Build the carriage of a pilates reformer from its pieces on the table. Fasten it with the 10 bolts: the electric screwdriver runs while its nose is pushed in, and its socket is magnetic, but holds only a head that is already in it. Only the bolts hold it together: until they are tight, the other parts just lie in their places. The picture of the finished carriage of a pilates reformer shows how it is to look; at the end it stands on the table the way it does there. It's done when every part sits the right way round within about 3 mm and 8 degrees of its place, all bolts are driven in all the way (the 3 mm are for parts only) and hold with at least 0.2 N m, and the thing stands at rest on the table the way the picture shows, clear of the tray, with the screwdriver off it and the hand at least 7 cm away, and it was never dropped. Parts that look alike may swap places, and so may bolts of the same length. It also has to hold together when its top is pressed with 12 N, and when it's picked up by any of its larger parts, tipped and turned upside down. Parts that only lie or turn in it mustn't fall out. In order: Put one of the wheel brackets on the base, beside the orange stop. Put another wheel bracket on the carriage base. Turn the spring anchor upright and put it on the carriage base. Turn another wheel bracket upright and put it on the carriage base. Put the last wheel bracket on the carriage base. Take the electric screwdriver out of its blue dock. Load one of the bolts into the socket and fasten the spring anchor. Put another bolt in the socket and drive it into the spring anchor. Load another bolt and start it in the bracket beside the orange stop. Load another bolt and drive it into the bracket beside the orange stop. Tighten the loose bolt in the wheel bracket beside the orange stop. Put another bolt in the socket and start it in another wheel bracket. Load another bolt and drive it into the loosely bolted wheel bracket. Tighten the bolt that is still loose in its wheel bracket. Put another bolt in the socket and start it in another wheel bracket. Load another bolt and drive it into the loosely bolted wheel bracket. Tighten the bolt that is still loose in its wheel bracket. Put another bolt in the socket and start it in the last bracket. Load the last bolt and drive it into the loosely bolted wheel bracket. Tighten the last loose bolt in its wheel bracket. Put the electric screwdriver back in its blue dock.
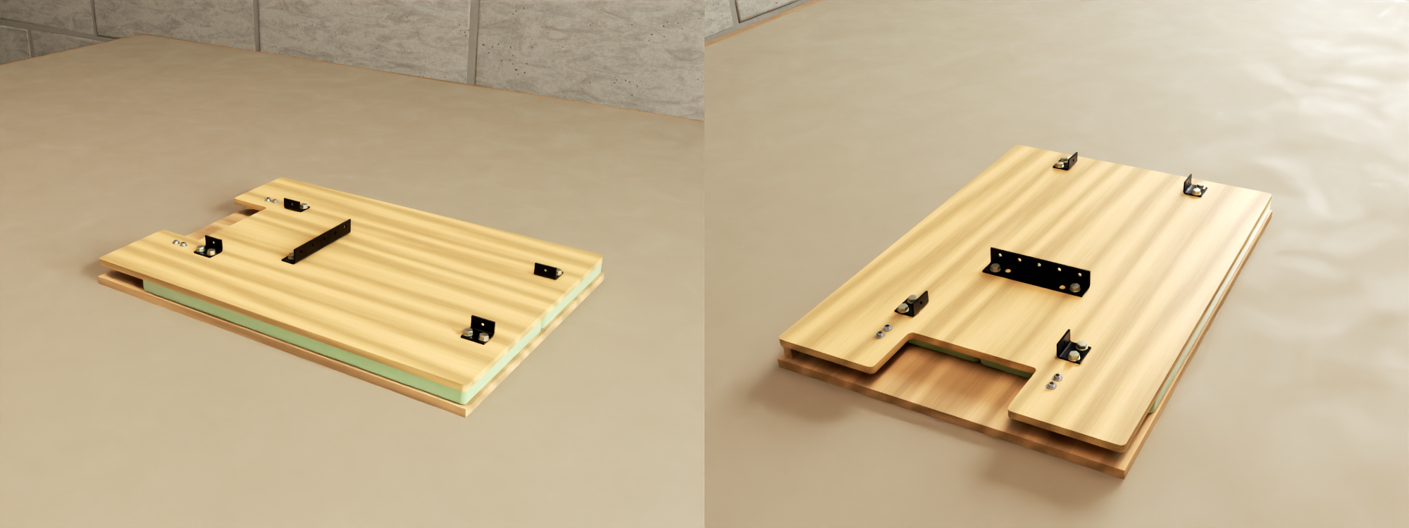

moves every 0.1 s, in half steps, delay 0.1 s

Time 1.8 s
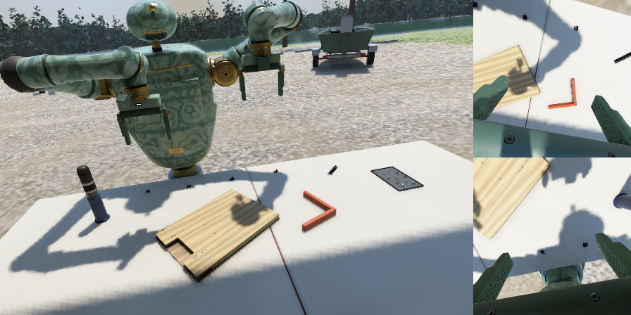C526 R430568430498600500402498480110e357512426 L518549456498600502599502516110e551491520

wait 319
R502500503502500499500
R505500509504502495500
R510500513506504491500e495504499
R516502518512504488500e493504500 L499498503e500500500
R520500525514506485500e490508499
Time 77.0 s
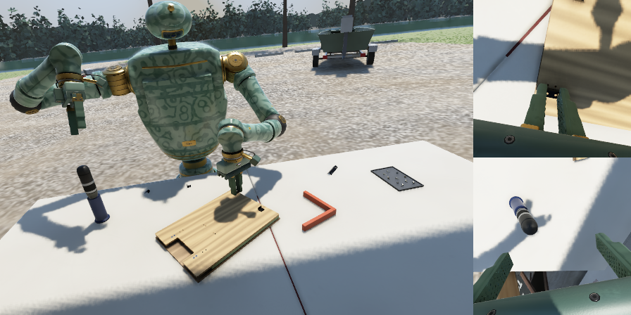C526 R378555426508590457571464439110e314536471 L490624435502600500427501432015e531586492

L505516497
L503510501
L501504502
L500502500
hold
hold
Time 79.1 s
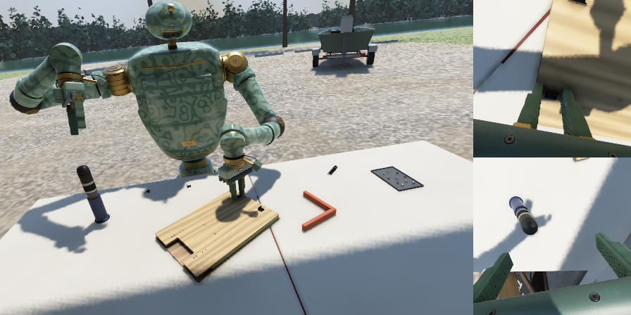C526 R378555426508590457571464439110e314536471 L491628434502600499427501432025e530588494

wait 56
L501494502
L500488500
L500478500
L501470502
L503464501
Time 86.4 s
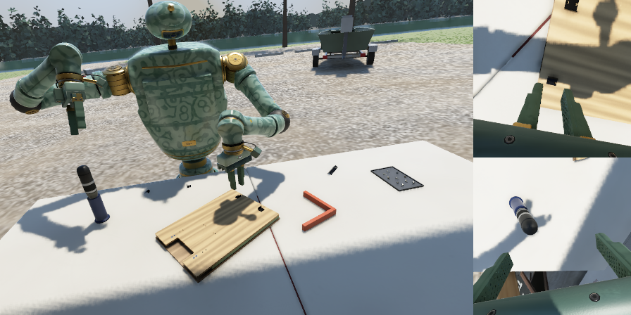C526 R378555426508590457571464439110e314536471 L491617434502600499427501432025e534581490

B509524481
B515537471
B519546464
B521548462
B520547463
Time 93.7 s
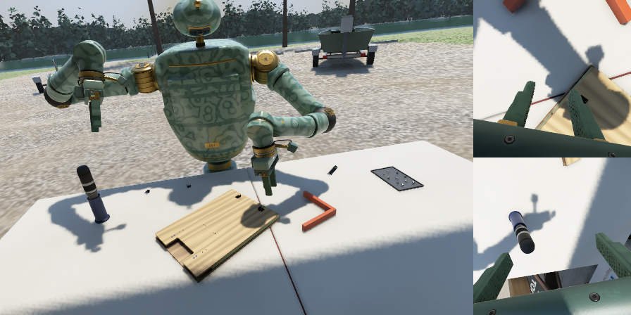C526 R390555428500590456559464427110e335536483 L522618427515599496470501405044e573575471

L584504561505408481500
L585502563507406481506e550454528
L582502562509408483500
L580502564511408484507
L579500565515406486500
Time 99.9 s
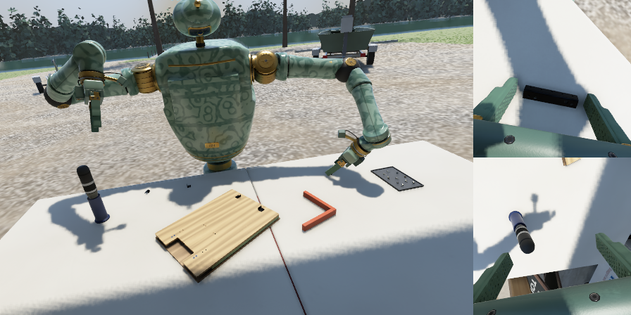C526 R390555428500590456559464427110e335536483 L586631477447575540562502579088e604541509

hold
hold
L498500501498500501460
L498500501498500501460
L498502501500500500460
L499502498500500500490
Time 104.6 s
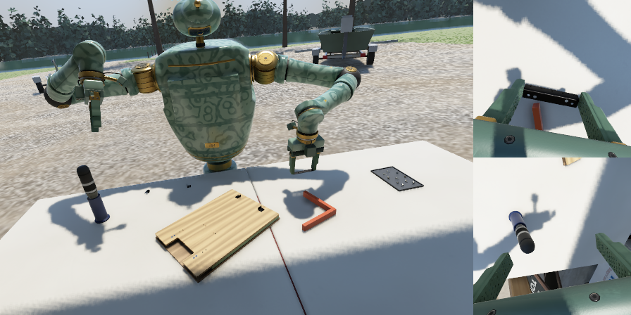C526 R390555428500590456559465427110e335536483 L549616449496599512599502516071e600548497

L421498443464540498500
L417496440466542502500
L415498441465542505500
L416500443465540507500
L416504446467540511500e468536475
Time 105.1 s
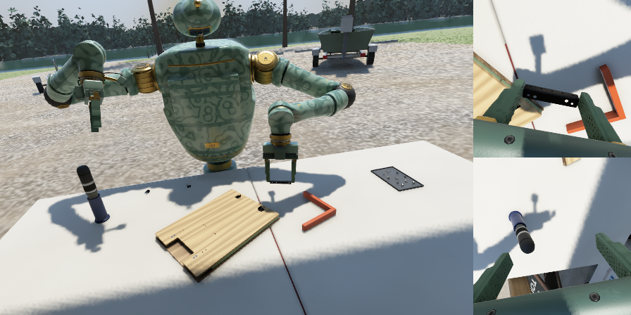C526 R390555428500590456559465427110e335536483 L526616433494598481597502477071e592560484

L416508446468542512500
L413512445467542515500
L413518445468542517500
L415520448472540519500
L417522452473540521500
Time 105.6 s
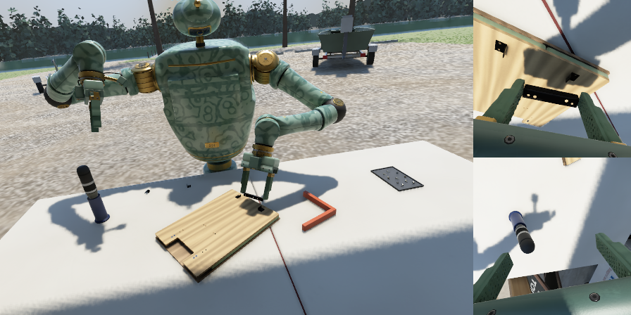C526 R390555428500590456559464427110e335536483 L502619418470587460581501441071e582571478

L429520459477534521500
L442520470483526518500
L463518481488518512500
L480518491492510507500
L495518499498504504500
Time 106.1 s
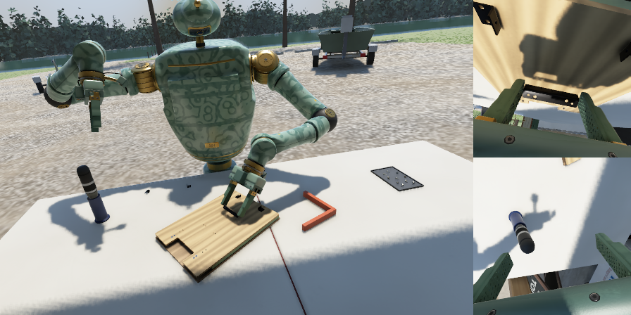C526 R390555428500590456559464427110e335536483 L486623409448574457563500423071e574578476

L498514501
L501510502
L501506502
L501502502
hold
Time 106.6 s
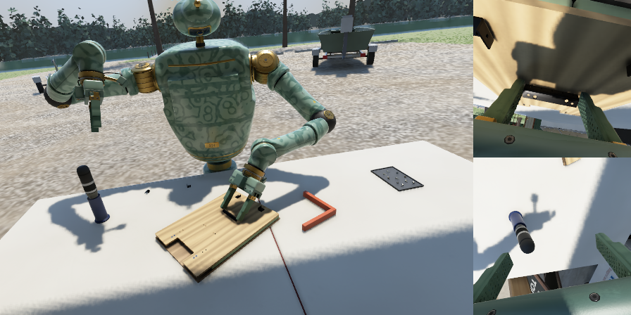C526 R390555428500590456559464427110e335536483 L485626409446573458563501422071e573580476

hold
hold
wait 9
L500502500502500499515
hold
hold
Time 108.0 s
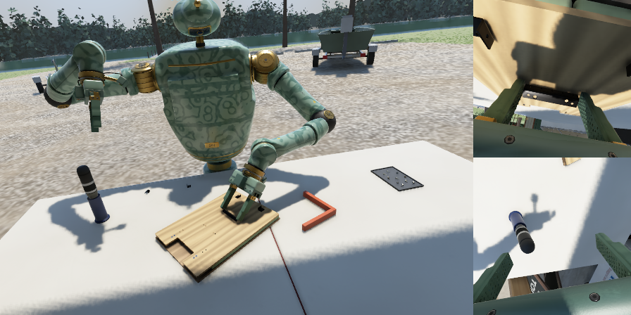C526 R390555428500590456559464427110e335536483 L485626409447573458563501422071e573580476

L500500500500500500500
hold
hold
hold
L499496503
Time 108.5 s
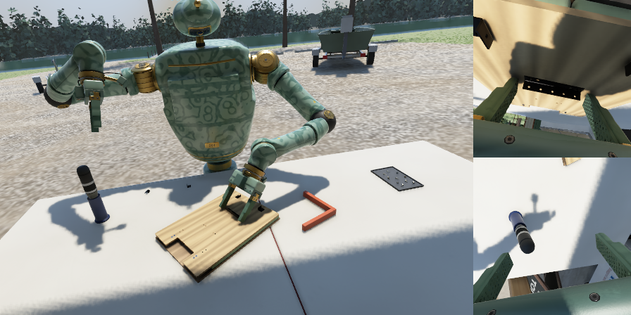C526 R390555428500590456559464427110e335536483 L485626409447573458563501422086e573580476

L499492503502500499500
L501488502506500491500
L503486501513500483500
L504484502523500472500
L505486504532500464504
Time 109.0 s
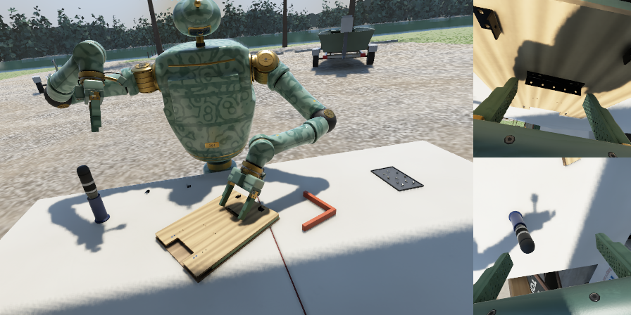C526 R390555428500590456559464427110e335536483 L486624409452579461563500422086e572578473

L506488506539500456500
L507488508541500452497
L507486508538502454500
L507488508531502463500
L506490506521500473500
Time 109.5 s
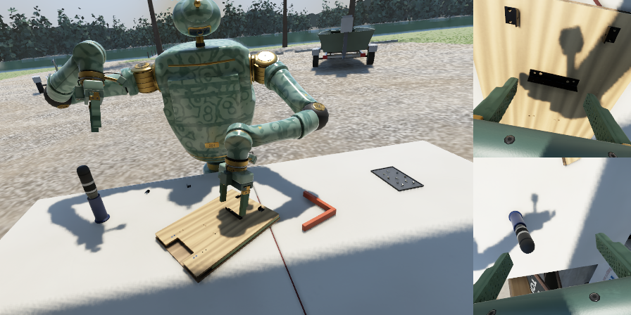C526 R390555428500590456559465427110e335536483 L487621411486599491563502422088e558566454

L502492503513500483500
L501494502506500491500
hold
hold
hold
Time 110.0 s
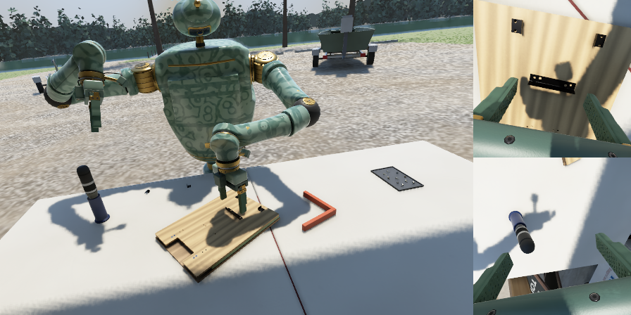C526 R390555428500590456559464427110e335536483 L488620412501600502563502422088e551561449

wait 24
L500502500
L500506500
L501514502
L501522502
L500526500
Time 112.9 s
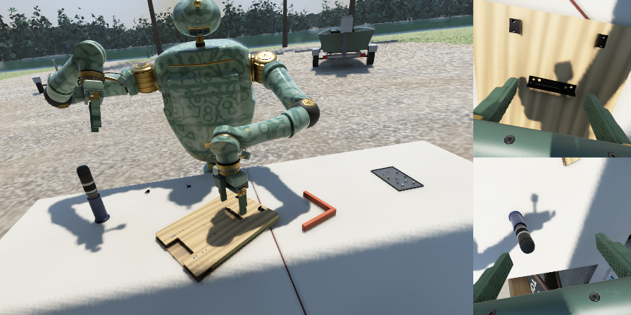C526 R390555428500590456559464427110e335536483 L488622412501600502563501422088e550562449

L500524500
L501520502
L500512500
L500506500
hold
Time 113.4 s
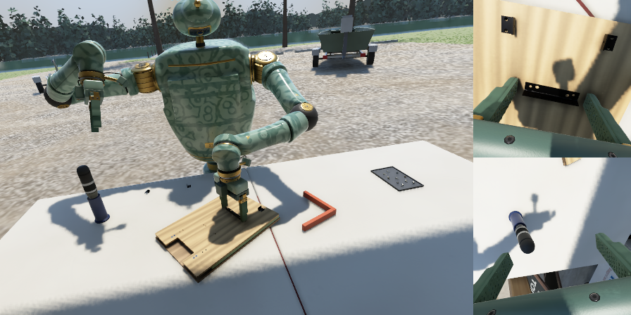C526 R390555428500590456559464427110e335536483 L488627411500600502563502422088e549565450

hold
L501500502500500500460
L500500500500500500460
L500500500500500500460
L498498501500500500490
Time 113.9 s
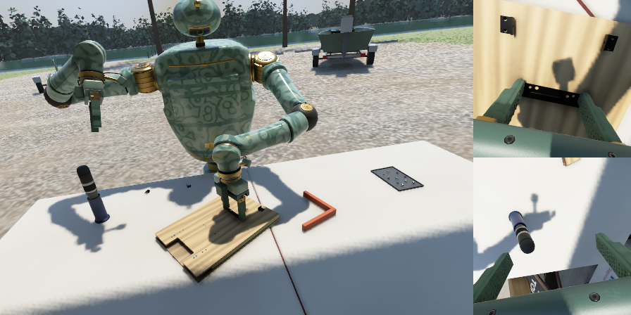C526 R390555428500590456559464427110e335536483 L488628411501600502563502422071e549566450

L499498503500500500490
L501498502500500500490
hold
L500500500
hold
hold
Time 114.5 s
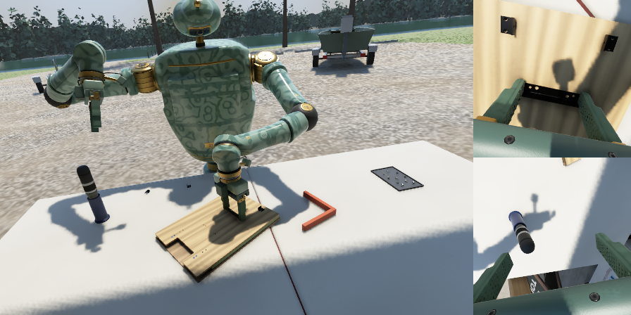C526 R390555428500590456559464427110e335536483 L488628412501600502563502422071e549566450

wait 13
L501498502
L501492502
L498486501500502500500
L497478499500510500500
L493474497500522500500
L491476494500542500500
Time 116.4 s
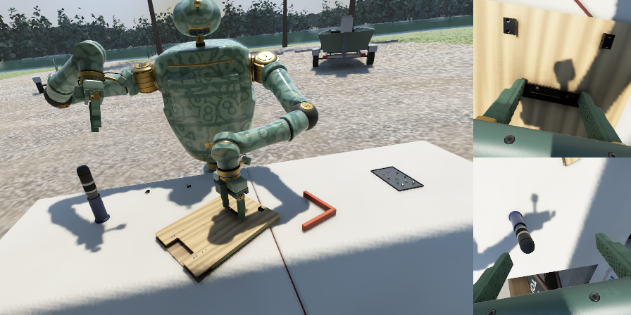C526 R390555428500590456559464427110e335536483 L488625412501600502560502420071e549564450

L488480491500564500500
L486490485500582500500
L483498484500594500500
L483500484500600500500
L483500484497602499500
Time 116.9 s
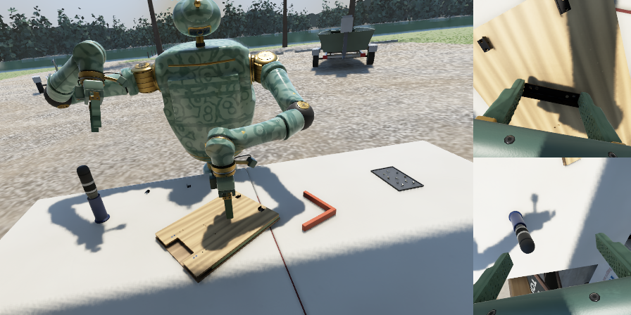C526 R390555428500590456559464427110e335536483 L484621408502600502500502400071e545564448

L482500483498602501500
L481500484500602500500
L481498484498602501500
L481498484498602501500
L482498483498604501500
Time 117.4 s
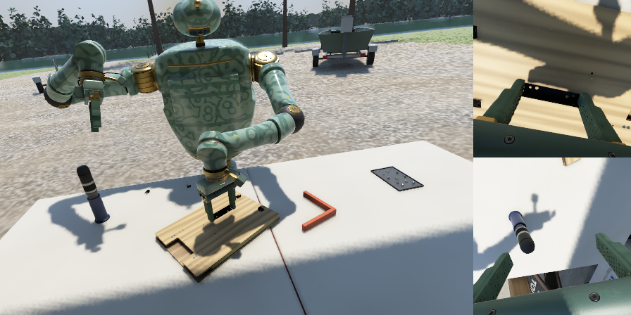C526 R390555428500590456559464427110e335536483 L479621404502600500418502443071e537566447

L481500481498604501500
L482500483498602501500
L481500484497598499500
L482500485497592499500
L486498488500578500500
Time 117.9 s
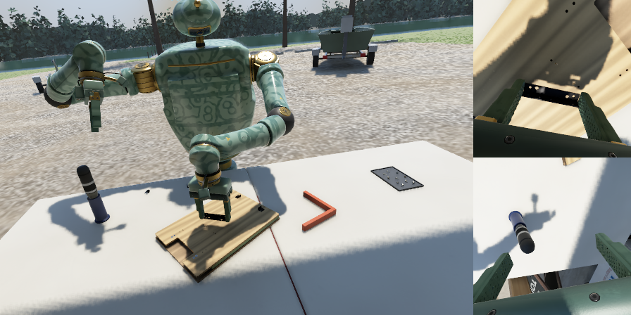C526 R390555428500590456559464427110e335536483 L474622399500600498406501535071e529566447

L490498492500556500500
L492498495500534500500
L497500499500516500500
hold
hold
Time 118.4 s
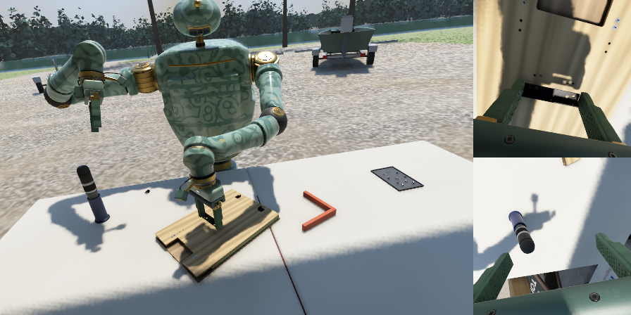C526 R390555428500590456559464427110e335536483 L471622397499600498432501573071e524566446

hold
L500498500
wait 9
L500502500
L499504498
L496510498
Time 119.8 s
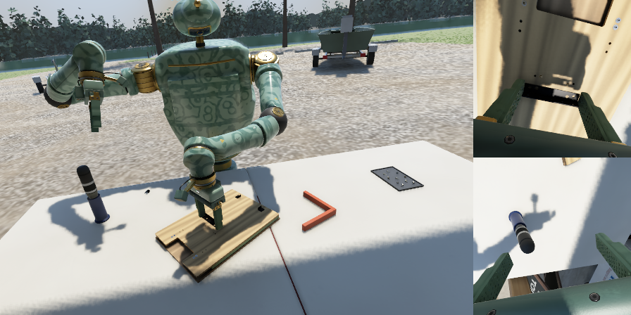C526 R390555428500590456559464427110e335536483 L472622397499600498432501573071e524566446

L495514499
L495518499
L496518498
L496514498
L497510499
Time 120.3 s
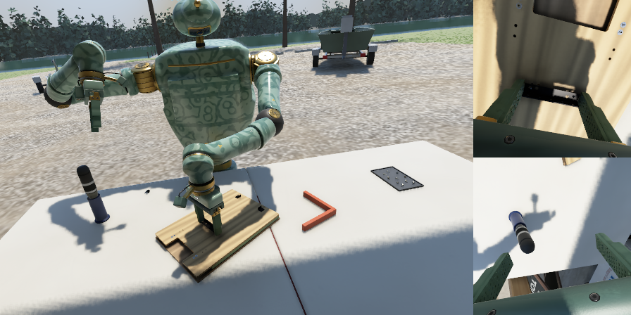C526 R390555428500590456559464427110e335536483 L470627396499600498432501573071e522567447

L498506501
hold
L501502502
L501502502
hold
hold
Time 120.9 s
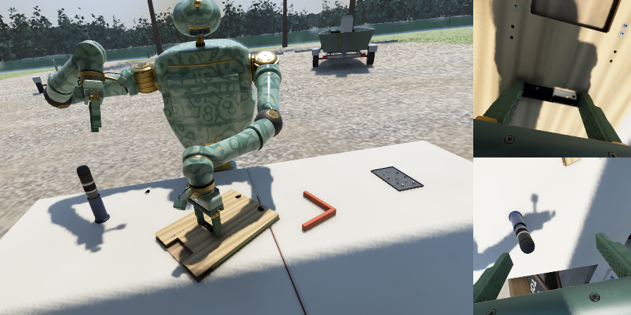C526 R390555428500590456559464427110e335536483 L470628396500600498432501573071e521567447

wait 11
L501502502
L502502503
hold
hold
hold
L501502502
L500502500
hold
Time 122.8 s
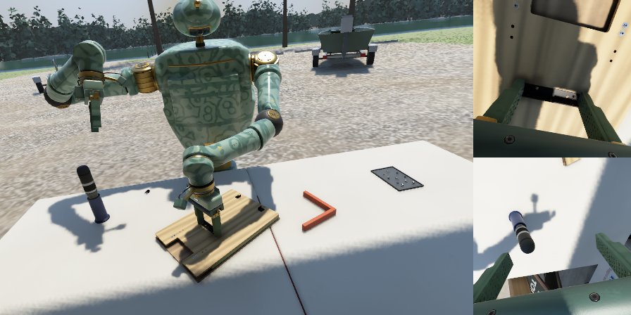C526 R390555428500590456559464427110e335536483 L470628396499600498432501573071e521567447

L499502498
hold
L498502501
hold
L500504500
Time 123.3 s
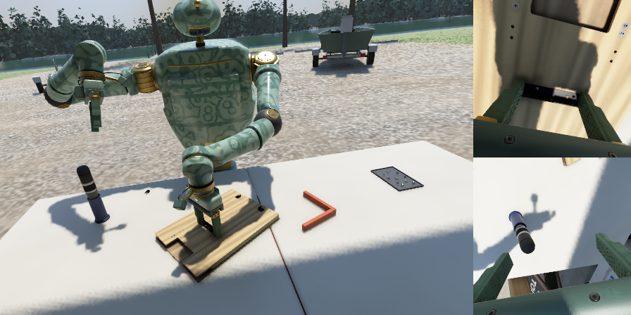C526 R390555428500590456559464427110e335536483 L470628396500600498432501573071e520567447

hold
hold
hold
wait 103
L500504500500500500514
L500504500500500500510
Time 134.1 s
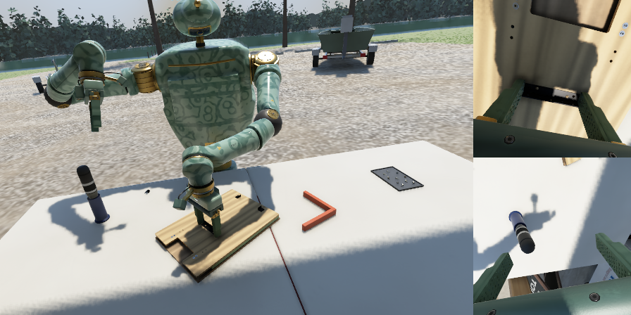C526 R390555428500590456559464427110e335536483 L470628396500600498432501574071e520567447

hold
hold
R503500501 L501500502
R509506499501502502500 L501496502
R518516499499504503500 L502488503
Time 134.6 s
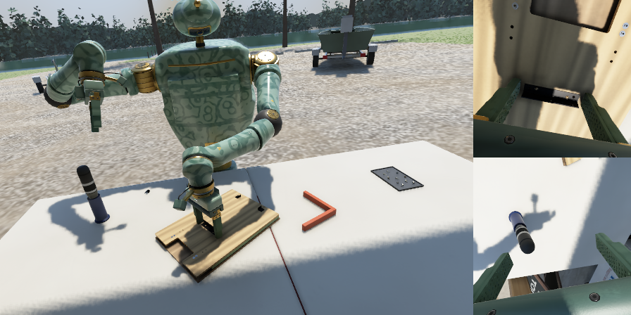C526 R391555428500590456559465427110e336536483 L470628396500600498432501574081e520567447

R533530496499508505500 L507476503
R544542495500510507500 L516468507
R555548490501512509500 L534464514
R562554491502514511500 L551462523
R568558492500516512500 L566462528
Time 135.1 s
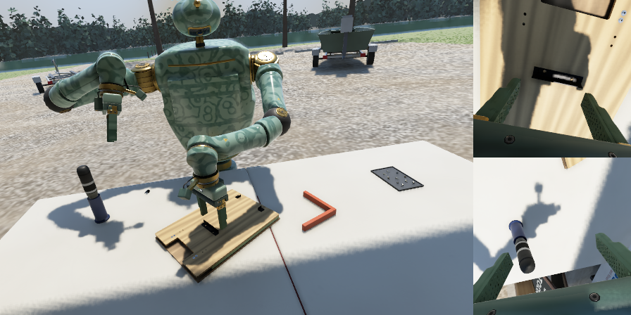C526 R402566426490590457554469422110e342538472 L475621399500600497432502574081e527566447

R566560493500516512500 L576460533
R562560495500514512500 L580460536
R557560501500516512484 L583462536
R547562509501518513500e573506451 L583464536
R536568518505520516466 L582462539
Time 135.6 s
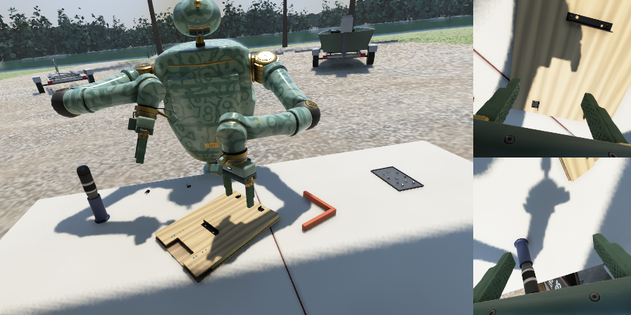C526 R418582424473588460545475414094e361538454 L496610407499600497432502574081e551564450

R527572528506524517500 L583462536503500501500
R517574536504526519477e575486466 L583460534
R508572544507526519500 L583462534
R498568548507524519489 L584462535
R485560549508522516500 L583460536
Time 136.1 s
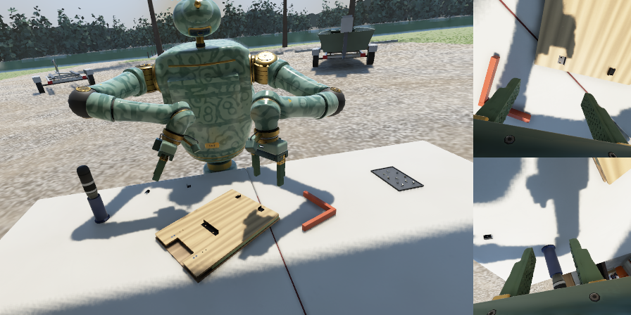C526 R423602434450582474527486405035e381537444 L519600416499600497432501574081e573557459

R468552552509522515500 L578462537
R452540560508520514500 L571464532
R441530561507516512500e481514507 L559470528
R434526561507516512500 L542480519
R433524559507516512503 L525488511
